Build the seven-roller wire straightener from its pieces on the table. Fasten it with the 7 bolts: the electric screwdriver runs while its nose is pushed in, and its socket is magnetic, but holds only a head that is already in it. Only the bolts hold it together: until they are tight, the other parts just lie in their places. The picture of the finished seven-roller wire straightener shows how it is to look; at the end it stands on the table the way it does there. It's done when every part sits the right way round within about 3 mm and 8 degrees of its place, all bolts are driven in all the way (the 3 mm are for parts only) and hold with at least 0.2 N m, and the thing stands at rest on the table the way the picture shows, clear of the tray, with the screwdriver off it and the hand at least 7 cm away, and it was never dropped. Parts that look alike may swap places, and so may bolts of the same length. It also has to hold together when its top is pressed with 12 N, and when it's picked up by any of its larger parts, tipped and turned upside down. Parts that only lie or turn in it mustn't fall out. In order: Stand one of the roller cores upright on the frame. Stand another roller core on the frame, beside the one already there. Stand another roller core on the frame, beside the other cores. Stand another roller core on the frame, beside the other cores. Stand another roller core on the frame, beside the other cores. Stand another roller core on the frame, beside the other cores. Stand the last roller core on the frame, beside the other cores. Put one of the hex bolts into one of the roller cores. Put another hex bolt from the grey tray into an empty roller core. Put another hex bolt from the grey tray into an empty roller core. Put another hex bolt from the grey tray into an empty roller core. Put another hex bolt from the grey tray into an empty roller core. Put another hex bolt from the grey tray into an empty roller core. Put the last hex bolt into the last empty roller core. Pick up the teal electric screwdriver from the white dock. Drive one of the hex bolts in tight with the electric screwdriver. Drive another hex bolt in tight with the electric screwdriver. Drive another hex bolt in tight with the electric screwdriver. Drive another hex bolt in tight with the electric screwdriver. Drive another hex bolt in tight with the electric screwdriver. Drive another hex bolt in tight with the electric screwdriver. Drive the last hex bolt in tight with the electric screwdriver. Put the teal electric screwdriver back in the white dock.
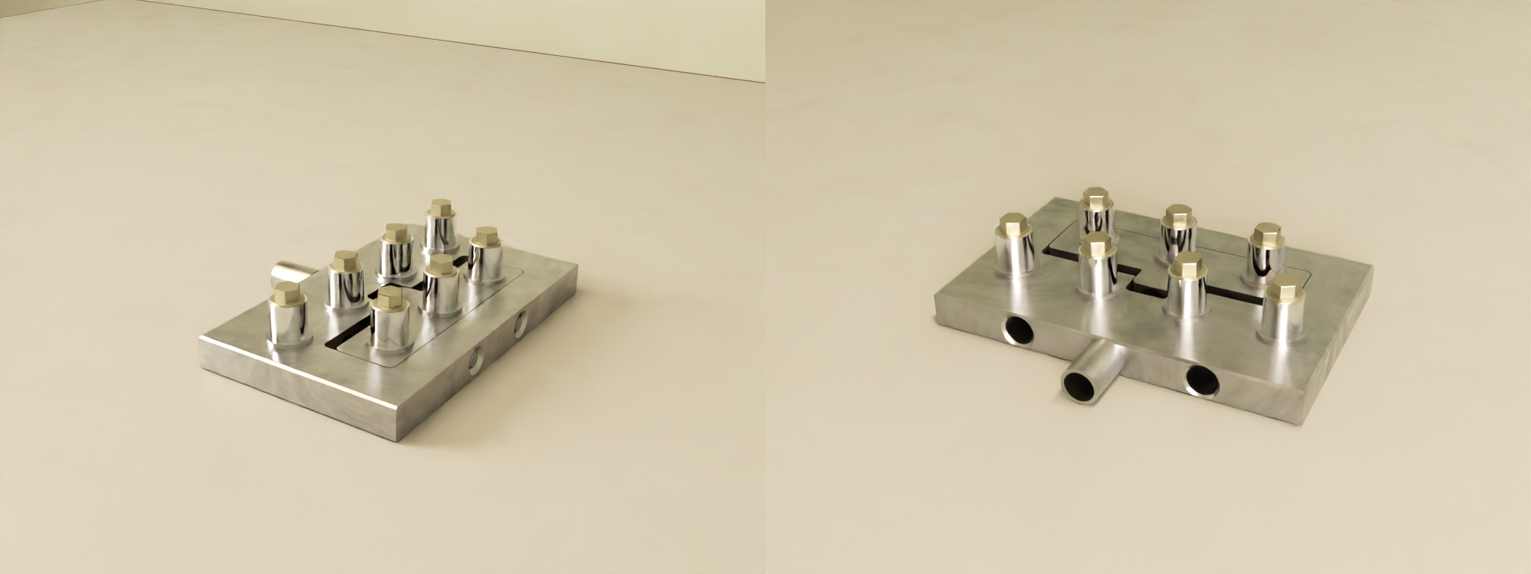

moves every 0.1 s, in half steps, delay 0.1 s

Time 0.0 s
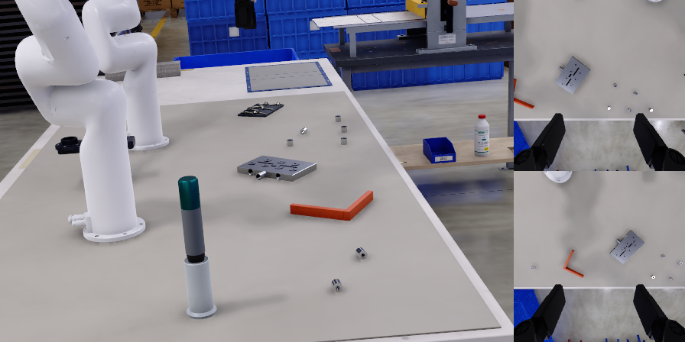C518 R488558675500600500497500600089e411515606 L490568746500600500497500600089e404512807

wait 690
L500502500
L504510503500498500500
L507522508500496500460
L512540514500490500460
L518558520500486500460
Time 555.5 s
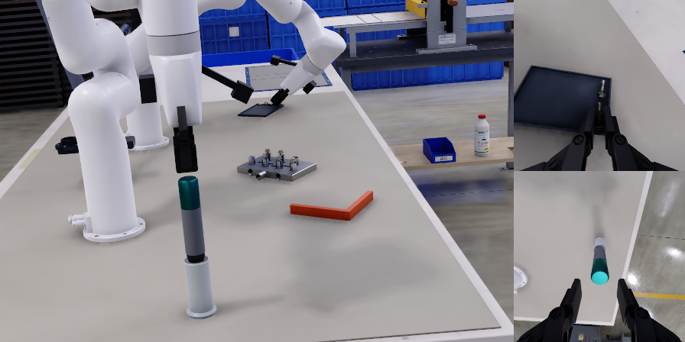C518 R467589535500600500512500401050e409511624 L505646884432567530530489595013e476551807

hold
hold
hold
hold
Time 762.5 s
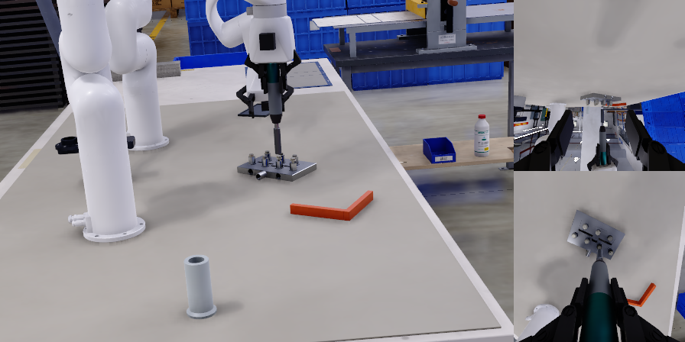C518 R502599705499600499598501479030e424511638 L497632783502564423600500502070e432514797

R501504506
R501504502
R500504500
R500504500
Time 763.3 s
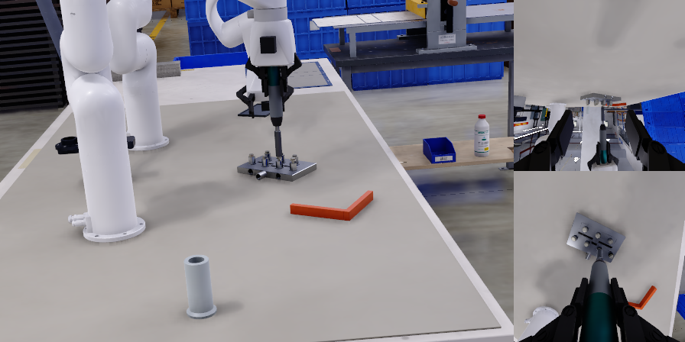C518 R503601706499600499598501479030e426512639 L497632783502564423600500502070e432514797

hold
hold
hold
hold
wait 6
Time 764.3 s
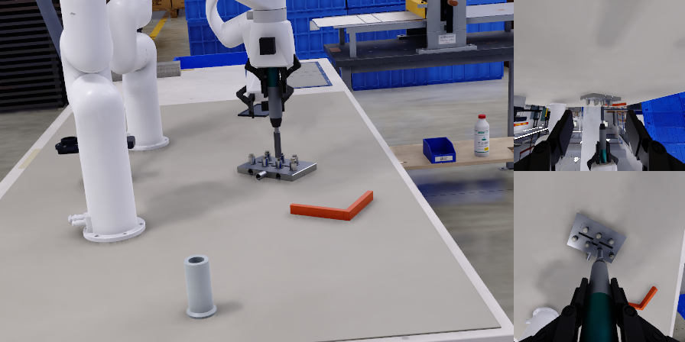C518 R502601707499600499598501479030e426512639 L497632783502564423600500502070e432514797

R500502500
R500508500
R499510498
R498512496
hold
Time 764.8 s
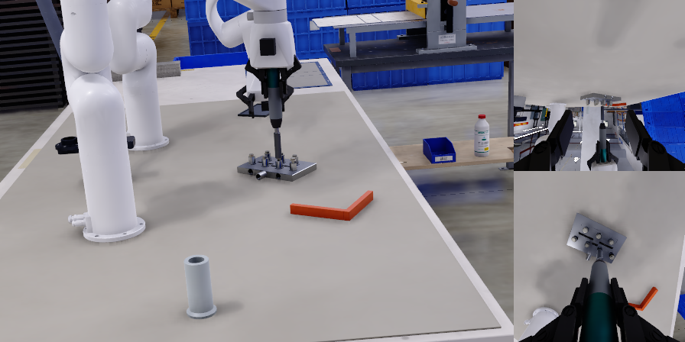C518 R502602707499600499598501479030e426512639 L497632783502564423600500502070e432514797

R496510497
hold
R496512497
hold
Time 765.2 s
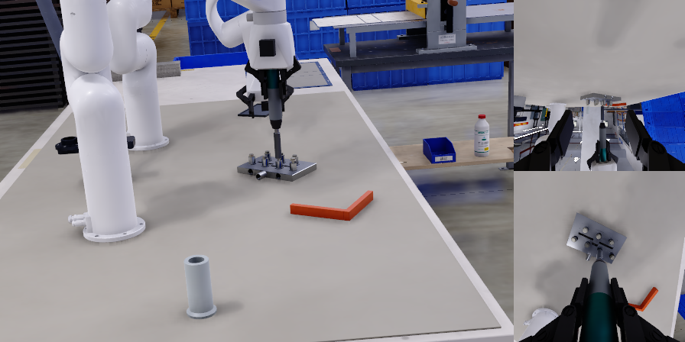C518 R502602707499600499598501479030e426512639 L497632783502564423600500502070e432514797

hold
R499510498
hold
hold
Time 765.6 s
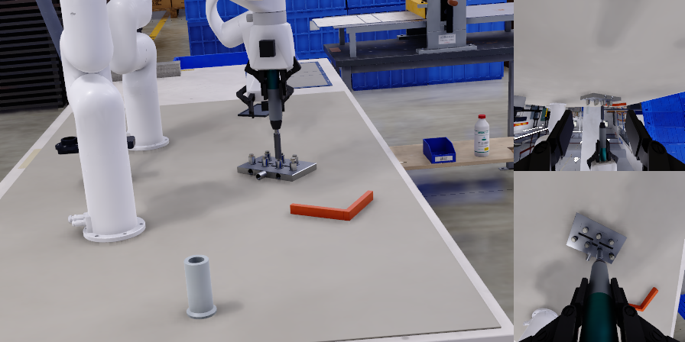C518 R502603707499600499598501479030e426512639 L497632783502564423600500502070e432514797

R496512497
hold
hold
hold
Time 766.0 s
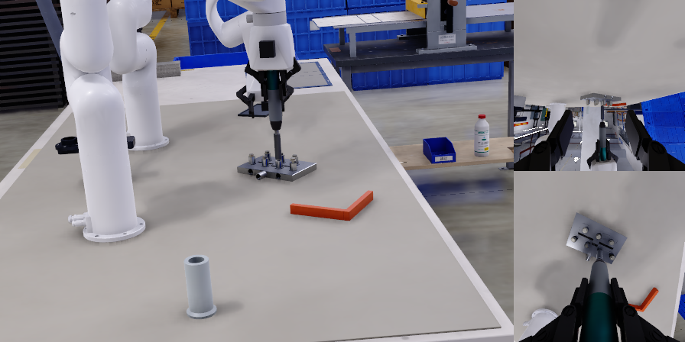C518 R502603707499600499598500479030e426512639 L497632783502564423600500502070e432514797

hold
R498510496
hold
R499510498
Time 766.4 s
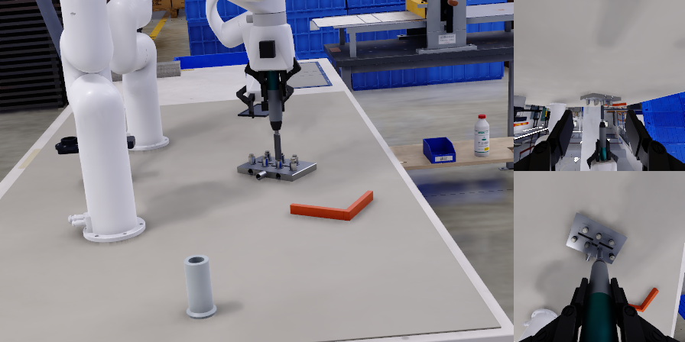C518 R502603706499600499598500479030e426512639 L497632783502564423600500502070e432514797

R499510498
hold
R496510497
hold
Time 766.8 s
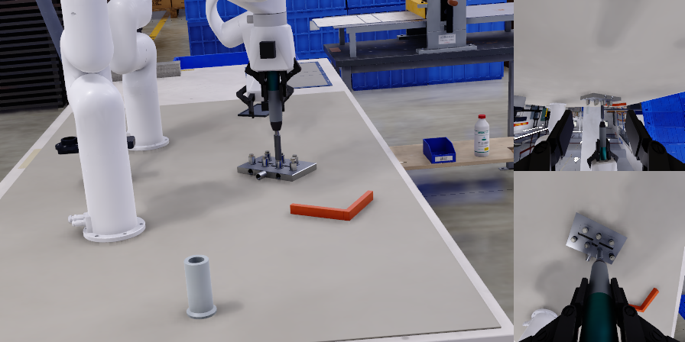C518 R502604706499600499598501479030e426512639 L497632783502564423600500502070e432514797

R498510496
R499510498
R499512498
hold
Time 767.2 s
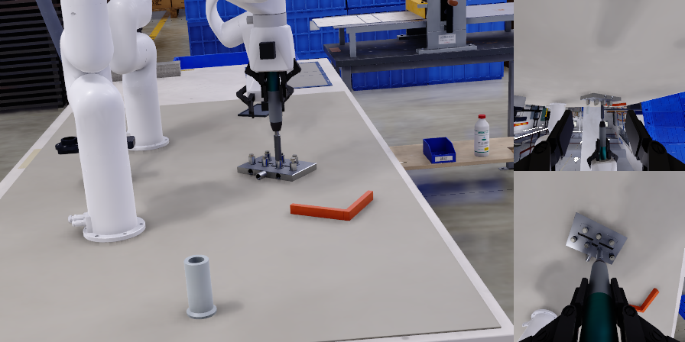C518 R502604706499600499598500480030e426512639 L497632783502564423600500502070e432514797

hold
hold
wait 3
R496512497
hold
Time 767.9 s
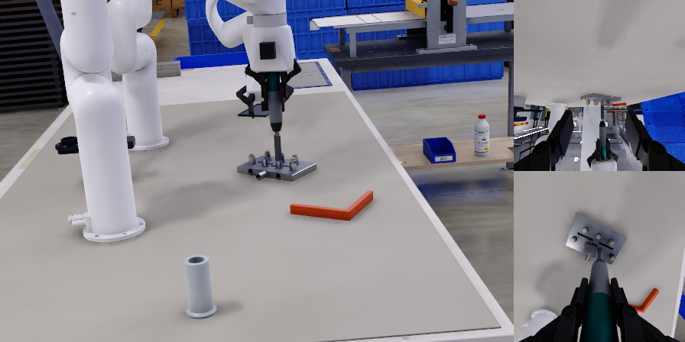C518 R502604706499600499598501479030e426512639 L497632783502564423600500502070e432514797

hold
hold
hold
hold
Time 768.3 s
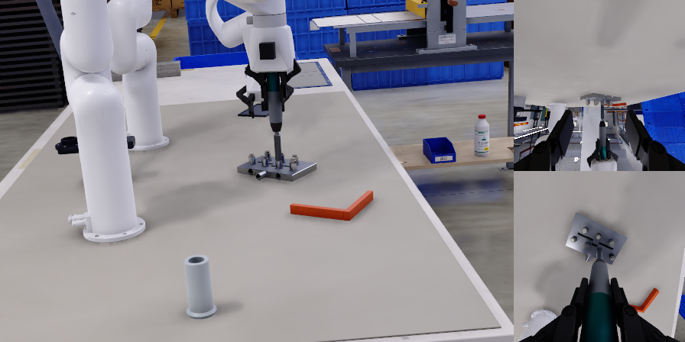C518 R502604706499600499598500479030e426512639 L497632783502564423600500502070e432514797

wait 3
R499508498
R499500498
R498492496
R496484497
R501476497
